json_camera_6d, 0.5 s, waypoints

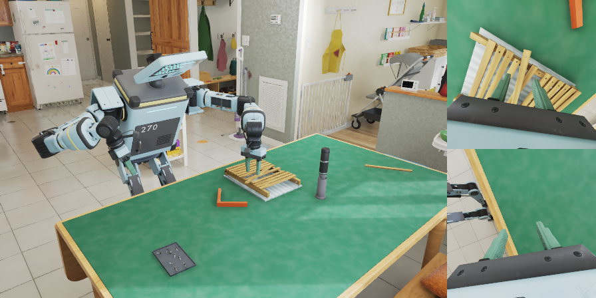R -388 83 1462, 30 81 50, 50 32 -81, 60. L 139 103 1653, 1 92 38, -80 -22 55, 45. Base. Camera 804, 0 -93 -37
{"right": {"position": [-0.388, 0.083, 1.462], "rotation": [0.814, -0.495, 0.305, 0.495, 0.315, -0.810], "gripper": 0.060}, "left": {"position": [0.139, 0.103, 1.653], "rotation": [-0.596, 0.311, -0.740, -0.803, -0.222, 0.553], "gripper": 0.045}, "base": [0.000, 0.000, 0.000]}

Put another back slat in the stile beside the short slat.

{"right": {"position": [-0.388, 0.083, 1.462], "rotation": [0.815, -0.495, 0.302, 0.494, 0.318, -0.809], "gripper": 0.060}, "left": {"position": [0.141, 0.109, 1.656], "rotation": [-0.596, 0.310, -0.741, -0.803, -0.218, 0.555], "gripper": 0.041}, "base": [0.000, 0.000, 0.000]}
